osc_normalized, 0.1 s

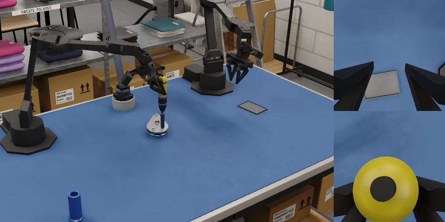R 327 -12 202, 26 44 -86, 86 -50 0, 34. L 306 382 148, 0 -18 -98, -99 11 -2, 40. Camera 1790 -1032 1016, -73 52 -45, 58 82 1

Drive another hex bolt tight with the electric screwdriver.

[0.000, 0.000, 0.000, 0.001, 0.001, -0.004, 0.13, 0.000, 0.000, 0.000, 0.000, 0.000, 0.000, -0.21]
